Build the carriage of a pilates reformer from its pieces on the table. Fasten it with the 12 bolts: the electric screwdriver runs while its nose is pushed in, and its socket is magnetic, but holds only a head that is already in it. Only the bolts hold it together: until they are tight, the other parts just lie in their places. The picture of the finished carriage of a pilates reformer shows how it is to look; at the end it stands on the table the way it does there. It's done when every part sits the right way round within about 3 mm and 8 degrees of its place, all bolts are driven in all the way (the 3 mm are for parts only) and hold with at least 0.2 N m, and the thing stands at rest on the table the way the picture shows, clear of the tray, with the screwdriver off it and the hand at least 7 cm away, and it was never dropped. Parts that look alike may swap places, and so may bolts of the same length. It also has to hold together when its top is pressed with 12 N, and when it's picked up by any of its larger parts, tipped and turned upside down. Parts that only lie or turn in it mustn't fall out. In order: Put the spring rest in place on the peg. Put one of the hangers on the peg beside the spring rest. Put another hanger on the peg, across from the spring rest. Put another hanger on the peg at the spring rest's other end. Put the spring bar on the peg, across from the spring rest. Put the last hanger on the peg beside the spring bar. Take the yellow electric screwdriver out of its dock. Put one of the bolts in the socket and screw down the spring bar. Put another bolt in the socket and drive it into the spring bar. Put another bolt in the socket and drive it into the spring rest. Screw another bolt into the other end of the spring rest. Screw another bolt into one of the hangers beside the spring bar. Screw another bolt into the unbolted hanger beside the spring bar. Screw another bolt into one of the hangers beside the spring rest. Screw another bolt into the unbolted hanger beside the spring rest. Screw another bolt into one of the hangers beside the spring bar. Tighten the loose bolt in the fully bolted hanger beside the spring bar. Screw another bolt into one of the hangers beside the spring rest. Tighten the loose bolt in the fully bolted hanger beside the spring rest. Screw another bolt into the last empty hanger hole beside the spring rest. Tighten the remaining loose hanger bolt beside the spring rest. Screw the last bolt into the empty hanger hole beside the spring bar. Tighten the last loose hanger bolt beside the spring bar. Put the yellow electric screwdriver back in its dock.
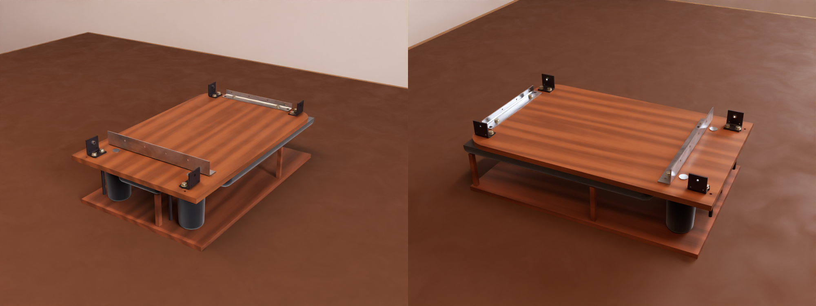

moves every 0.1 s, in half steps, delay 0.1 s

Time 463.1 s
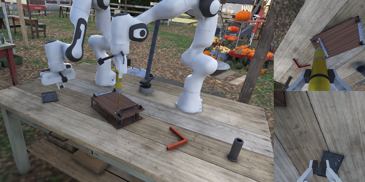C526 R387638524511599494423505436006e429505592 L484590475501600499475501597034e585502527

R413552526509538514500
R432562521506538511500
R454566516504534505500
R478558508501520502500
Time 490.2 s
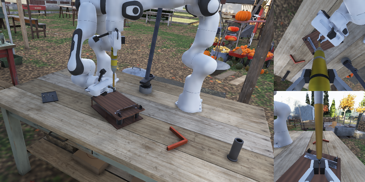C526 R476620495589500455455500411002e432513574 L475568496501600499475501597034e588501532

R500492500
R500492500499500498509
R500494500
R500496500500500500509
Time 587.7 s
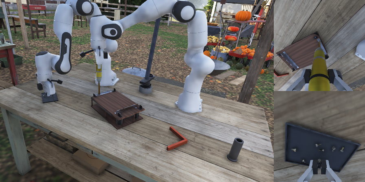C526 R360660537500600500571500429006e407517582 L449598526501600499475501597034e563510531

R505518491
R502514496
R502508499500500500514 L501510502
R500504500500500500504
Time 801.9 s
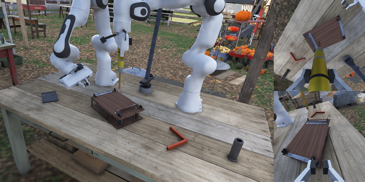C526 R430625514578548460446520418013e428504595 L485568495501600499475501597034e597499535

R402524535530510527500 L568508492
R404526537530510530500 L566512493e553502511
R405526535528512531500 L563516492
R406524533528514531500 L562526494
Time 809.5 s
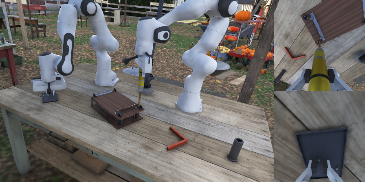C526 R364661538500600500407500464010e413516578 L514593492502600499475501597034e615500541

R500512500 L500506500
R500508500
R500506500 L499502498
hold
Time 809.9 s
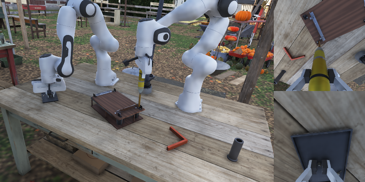C526 R364663538500600500407500464010e412518576 L514594492501600499475501597034e614500540

L500502500
hold
hold
L500500500
hold
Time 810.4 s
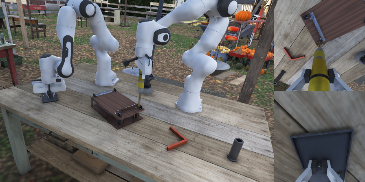C526 R364663538500600500407500464010e411518576 L514595492501600499475501597034e614500540

hold
L501500502
hold
L500500500
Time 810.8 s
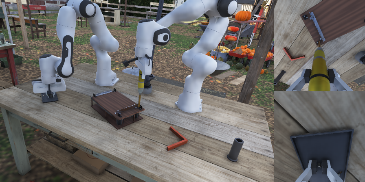C526 R364663538500600500407500464010e411518576 L514596492502600499475501597034e614500540

hold
hold
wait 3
L500500500
hold
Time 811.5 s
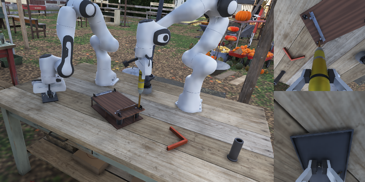C526 R364663538500600500407500464010e411518576 L514596492501600499475501597034e613500540

L500500500
L500500500
hold
L500500500
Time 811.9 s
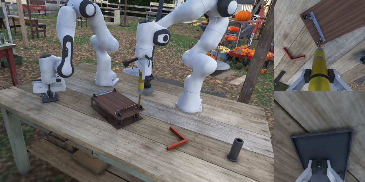C526 R364663538500600500407500464010e411518576 L514596492501600499475501597034e613500540

hold
L500500500
hold
hold
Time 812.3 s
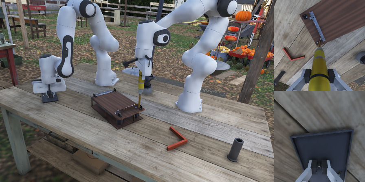C526 R364663538500600500407500464010e411518576 L514597492502600499475501597034e613500540

L502498499
hold
hold
hold
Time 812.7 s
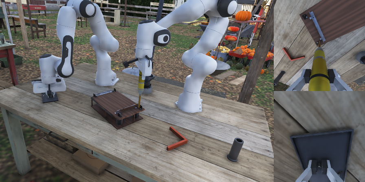C526 R364663538500600500407500464010e411518576 L514597492501600500475501597034e613500540

hold
hold
hold
hold
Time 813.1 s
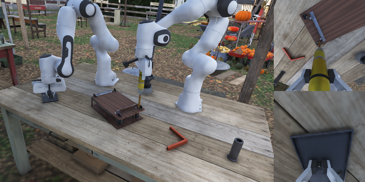C526 R364663538500600500407500464010e411518576 L514597492501600500475501597034e613500540

hold
hold
R500500500500500500490 L500500500
hold
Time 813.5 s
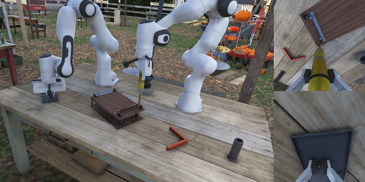C526 R364663538500600500407500464010e411518576 L514597492501600500475501597034e613500540

L500502500
L500506500
L500510500
L500510500
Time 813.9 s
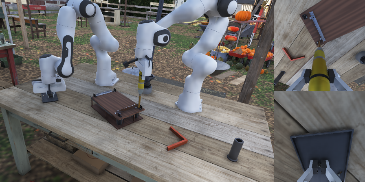C526 R364663538500600500407500464006e411518576 L514597492502600500475501597034e613500540

R500496500 L500510500
R497488500
R492482496
R482486494 L500508500
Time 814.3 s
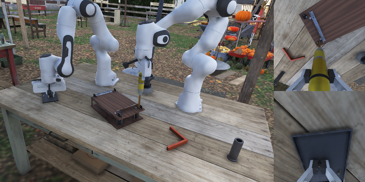C526 R364662538500600500407500464006e412517577 L514598492502600500475501597034e612500540

R481498492 L500510500
R486508496
R493512498 L503510500
R497512500
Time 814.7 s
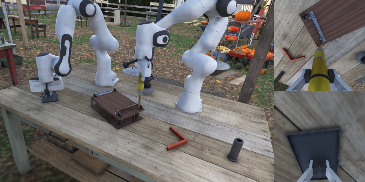C526 R361661537500600500407500464006e411518577 L514598492502600500475501597034e612500539

R500508500500500500515
R500504500500500500505
hold
hold
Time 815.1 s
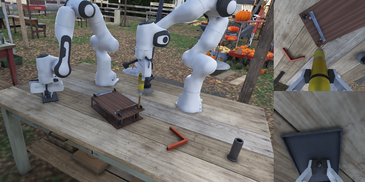C526 R361663537500600500407500464017e410519576 L514598492502600500475501597034e612500540

hold
hold
hold
hold
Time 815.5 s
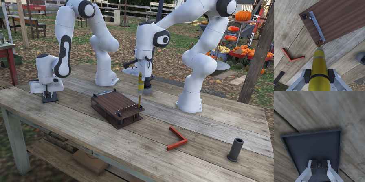C526 R360663537500600500407500464011e410519576 L514598492502600500475501597034e612500540

R500496500
R498484501
R497476505500490500497
R493478513500466500506
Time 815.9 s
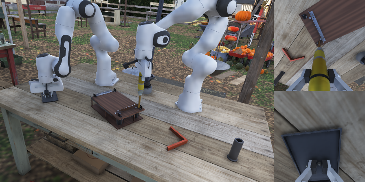C526 R360662537500600500407500464011e411518576 L514598492502600500475501597034e612500540

R489488519500452500500
R489494519500458500500
R492496512500472500500 L500506500
R495498507500486500500
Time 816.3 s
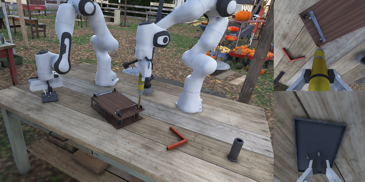C526 R359658540500600500420500440007e410516581 L514598492502600500475501597034e612500540

hold
hold
hold
hold
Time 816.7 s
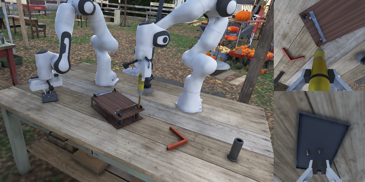C526 R358658541500600500424500435007e410516582 L514598492502600500475501597034e612500539

R500500500
hold
hold
hold
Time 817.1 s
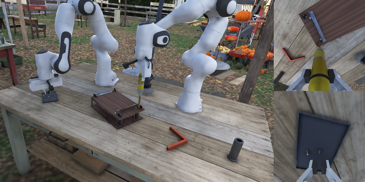C526 R358658541500600500424500435007e410516582 L514598492502600500475501597034e612500539

L501504502500498500500
L501498502500492500500
L501492502500490500500
L501484502
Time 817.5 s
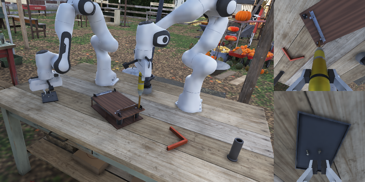C526 R358658541500600500424500435007e410516582 L514598492502600500473501596034e612500540

L500478500
L500482500
hold
hold
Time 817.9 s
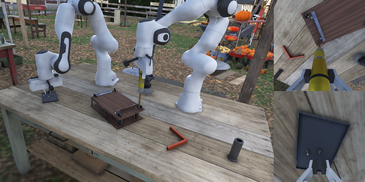C526 R358658541500600500424500435007e410516582 L514595492502600500470501596034e613500541

hold
hold
hold
hold
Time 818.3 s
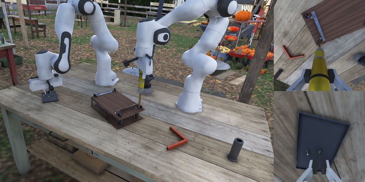C526 R358658541500600500424500435007e410516582 L514595492502600500470501596034e613500541

hold
hold
hold
hold
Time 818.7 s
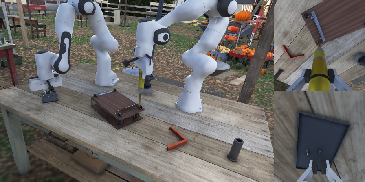C526 R358658541500600500424500435007e410516582 L514595492502600500471501596034e613500541

hold
hold
hold
hold
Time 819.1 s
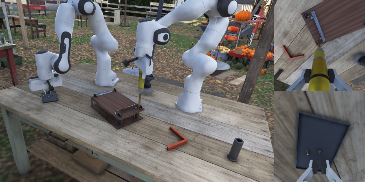C526 R358658541500600500424500435007e410516582 L514595492502600500471501596034e613500541

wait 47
R501502502500502500500 L499498498
R500510503500504500500 L499496493
R500518503500504500500 L500496487
R500520500 L504498486
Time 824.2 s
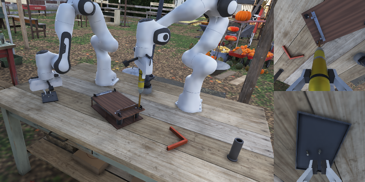C526 R358659541500600500423500436007e409516581 L514595491502600500471501596034e613500540

R500514497 L510500490
R499510498 L511500494
R499508498 L509500498
R499506498
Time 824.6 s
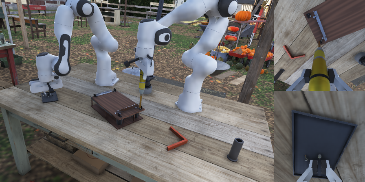C526 R358662541500600500423500436007e408518579 L515595489502600500471501596034e614500540

R500504500 L503500500
L500500500
hold
hold
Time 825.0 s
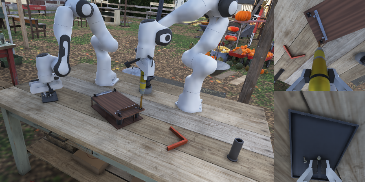C526 R358663541500600500423500436007e407519579 L516595489502600500470501596034e614500540

R500502500500500500493
hold
hold
hold
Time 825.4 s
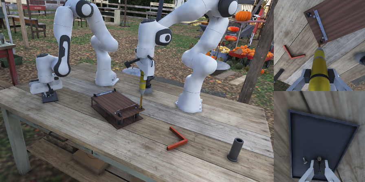C526 R358664541500600500423500437002e407519579 L516595489502600500471501596034e614500540

hold
hold
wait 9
R500496500
R502488499 L500500500
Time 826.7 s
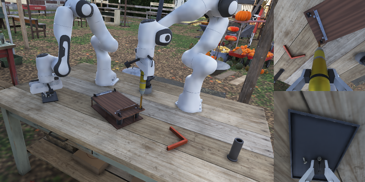C526 R358664541500600500423500437002e407519579 L516595489502600500471501596034e614500540

R502478499 L499504498
R500466500 L500506500
R501456502500496497500 L500506500
R512444496499490496500 L500504500
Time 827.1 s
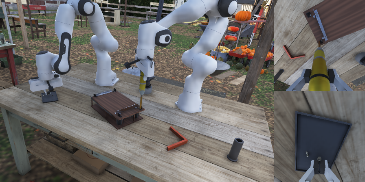C526 R358657541500600500423500436002e411515582 L516596489502600500471501596034e613500540

R523440494498484494500 L500506500
R538442490495480494500 L501508502
R548450489493478488500 L501508502
R557456488491480482500
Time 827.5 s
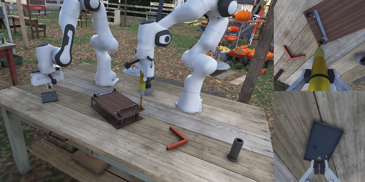C526 R364646539504600497432501427002e417509589 L516597489502600500470501596034e613500540

R560460488487482477500 L503508500
R561466484484484474500
R560470485483488473500 L503508500
R559472483482488468500 L500508500
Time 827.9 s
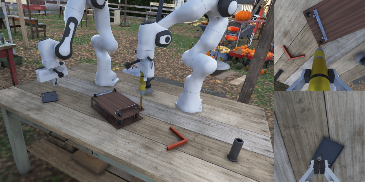C526 R377638537521597489442503419002e424504597 L516597489502600500470500596034e613500540

R559470483479490468500 L501510502
R559474483477492465500
R559476483477492462500 L502510499
R557478485476494460500
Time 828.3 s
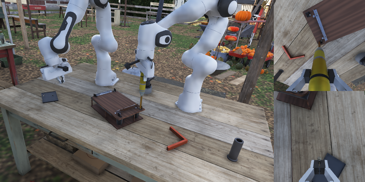C526 R389632534543587477449503414002e428502601 L516597489502600500470501596034e613500540

R555478482476496460500 L503512500
R553482483476496460500
R552484481476496458500
R550484483475498456500 L500508500
